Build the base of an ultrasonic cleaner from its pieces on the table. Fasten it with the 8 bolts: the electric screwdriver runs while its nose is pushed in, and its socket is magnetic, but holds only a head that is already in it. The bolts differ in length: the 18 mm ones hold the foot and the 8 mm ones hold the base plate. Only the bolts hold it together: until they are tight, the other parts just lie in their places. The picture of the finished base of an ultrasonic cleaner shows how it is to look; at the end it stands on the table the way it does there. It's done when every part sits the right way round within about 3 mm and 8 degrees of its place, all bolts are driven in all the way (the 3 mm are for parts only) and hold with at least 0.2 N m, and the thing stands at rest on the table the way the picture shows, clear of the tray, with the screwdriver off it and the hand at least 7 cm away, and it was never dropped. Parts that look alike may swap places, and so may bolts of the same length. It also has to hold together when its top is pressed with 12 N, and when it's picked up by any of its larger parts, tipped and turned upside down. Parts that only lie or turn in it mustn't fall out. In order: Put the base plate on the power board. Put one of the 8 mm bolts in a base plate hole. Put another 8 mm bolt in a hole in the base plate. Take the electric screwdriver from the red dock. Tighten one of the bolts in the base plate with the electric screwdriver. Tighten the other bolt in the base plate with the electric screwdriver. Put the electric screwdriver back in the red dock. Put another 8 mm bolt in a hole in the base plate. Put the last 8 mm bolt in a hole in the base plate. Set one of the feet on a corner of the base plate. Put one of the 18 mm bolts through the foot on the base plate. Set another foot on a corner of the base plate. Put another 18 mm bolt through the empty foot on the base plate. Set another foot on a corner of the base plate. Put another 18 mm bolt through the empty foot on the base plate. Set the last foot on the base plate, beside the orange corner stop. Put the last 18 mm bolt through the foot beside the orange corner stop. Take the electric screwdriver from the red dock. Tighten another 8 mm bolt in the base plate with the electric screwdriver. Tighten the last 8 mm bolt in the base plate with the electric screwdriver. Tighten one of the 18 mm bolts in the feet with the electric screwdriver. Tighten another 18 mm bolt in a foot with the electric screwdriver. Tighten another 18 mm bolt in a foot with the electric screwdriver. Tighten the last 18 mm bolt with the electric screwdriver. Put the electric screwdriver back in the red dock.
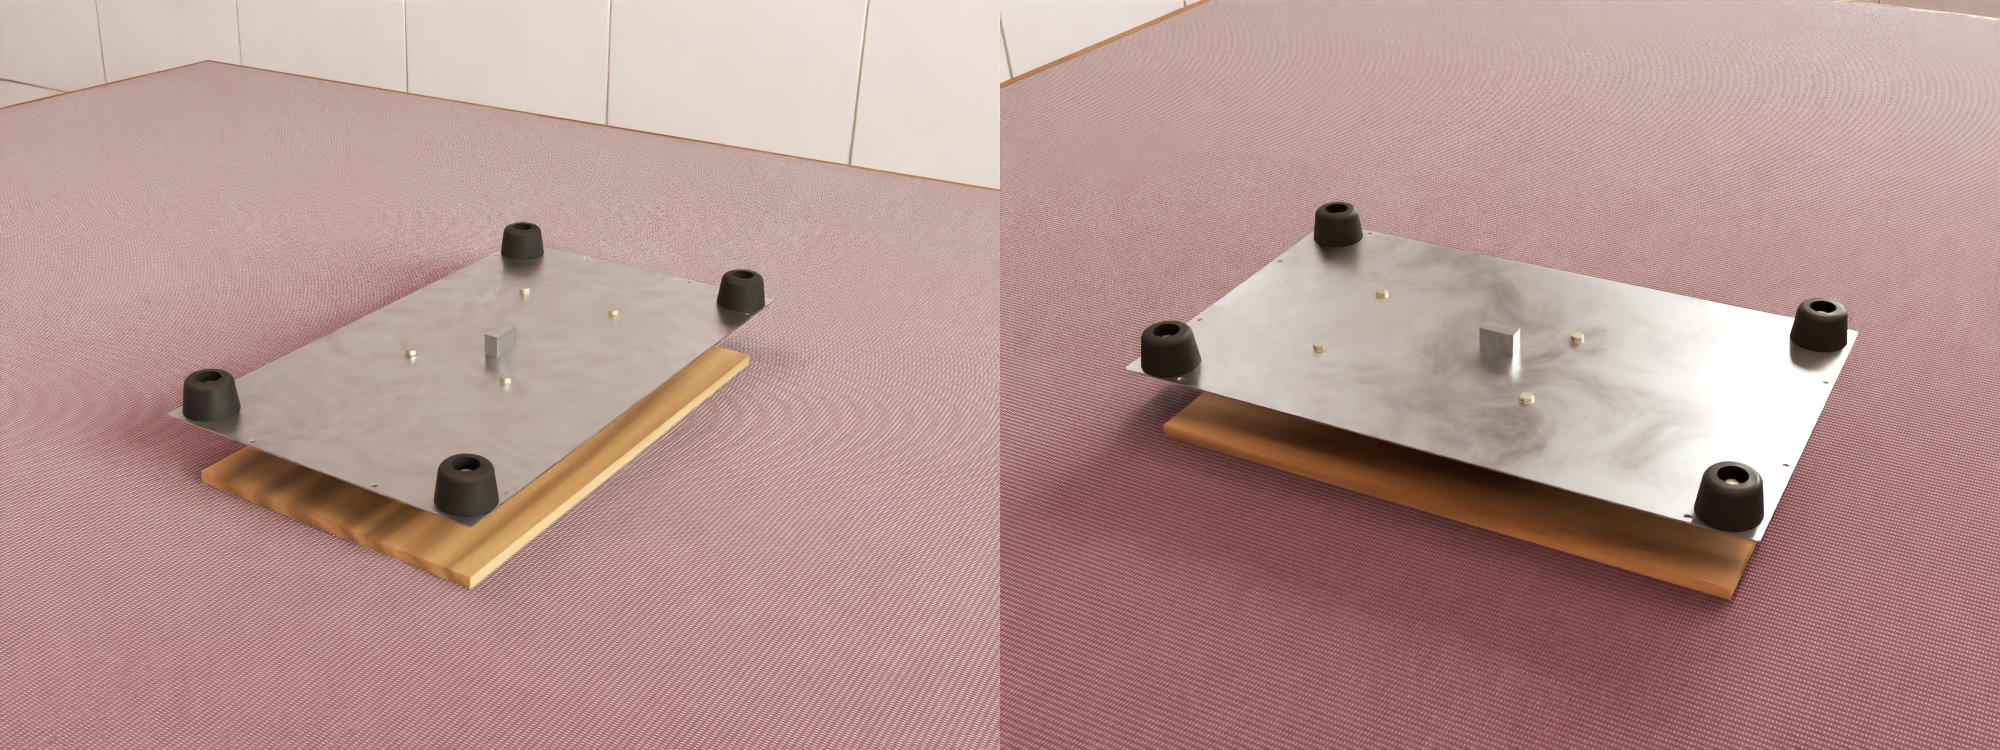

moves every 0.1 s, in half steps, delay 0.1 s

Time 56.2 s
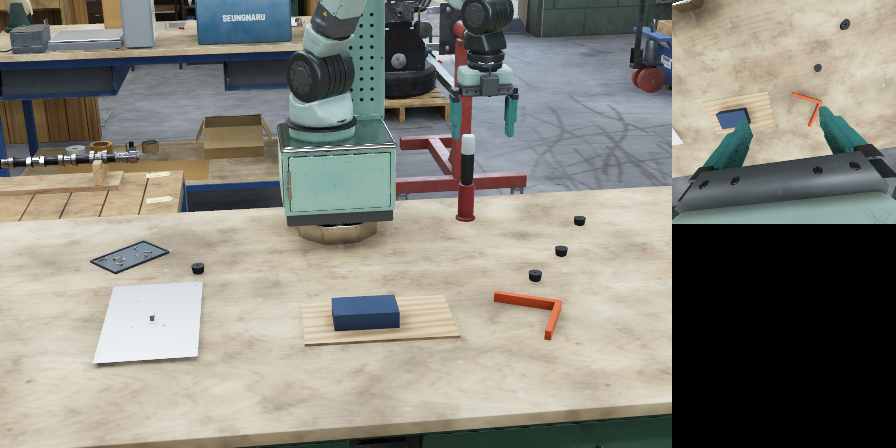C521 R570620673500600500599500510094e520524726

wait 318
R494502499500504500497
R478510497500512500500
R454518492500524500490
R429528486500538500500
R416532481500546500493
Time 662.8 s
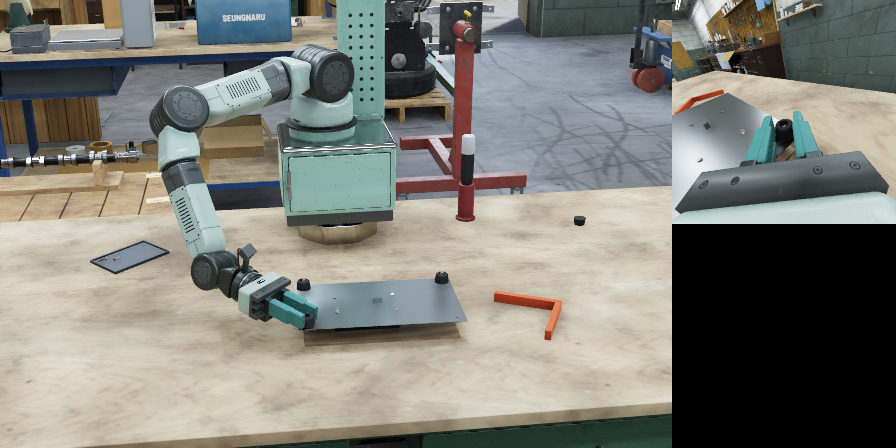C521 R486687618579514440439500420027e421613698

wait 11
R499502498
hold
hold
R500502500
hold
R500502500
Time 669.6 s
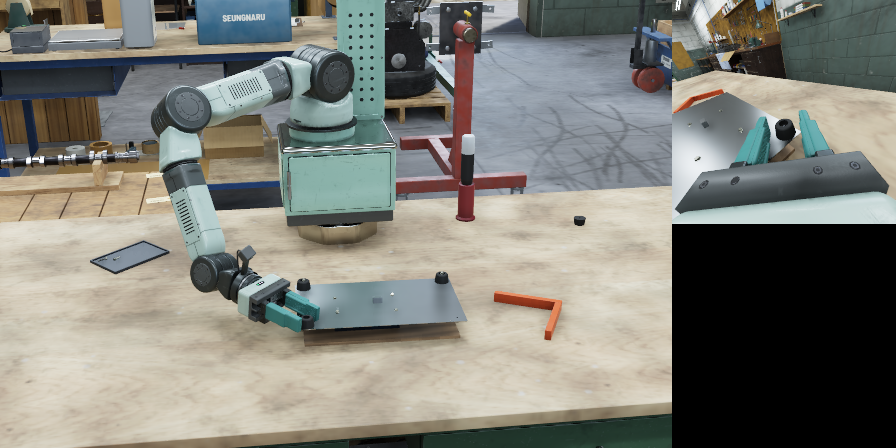C521 R486688618579514440440500420042e422613697

hold
hold
hold
hold
hold
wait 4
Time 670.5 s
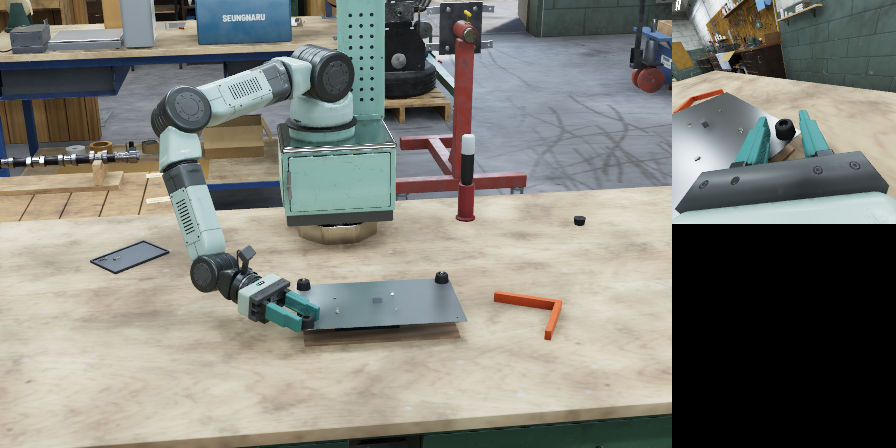C521 R486688618579514440440500420042e422613697

hold
hold
hold
hold
hold
hold
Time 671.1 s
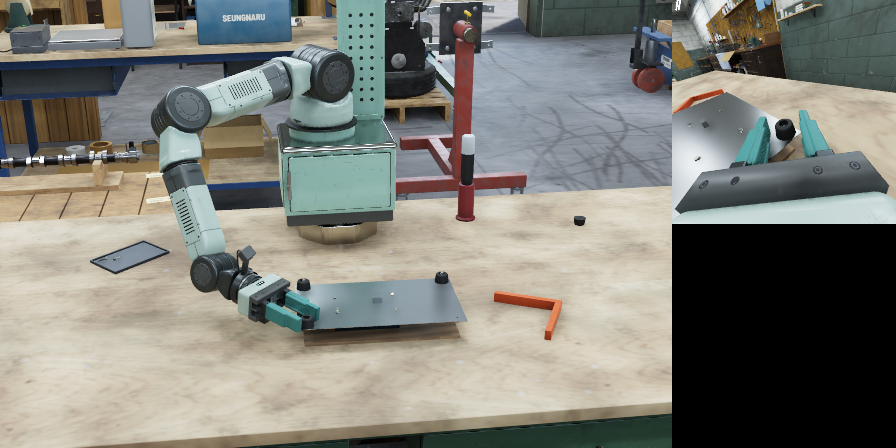C521 R486688618579514440440500420042e422613697

hold
hold
hold
hold
hold
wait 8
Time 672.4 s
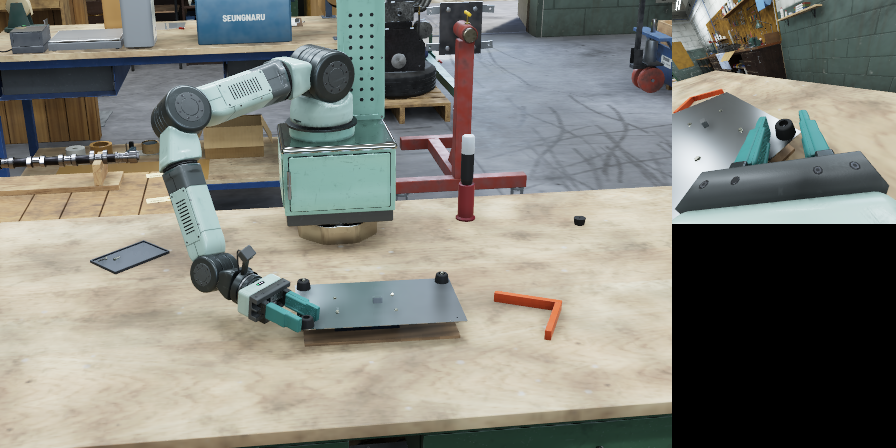C521 R486688618579514440440500420042e422613697

hold
hold
hold
hold
hold
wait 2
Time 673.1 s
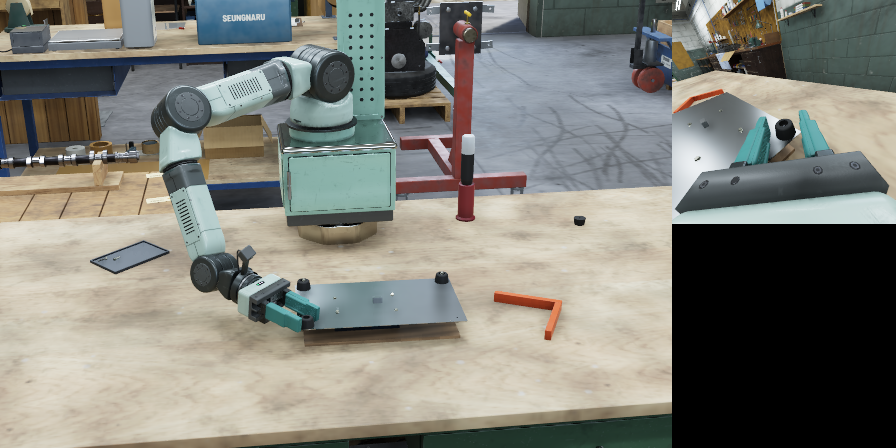C521 R486688618579514440440500420042e422613697

hold
hold
hold
hold
hold
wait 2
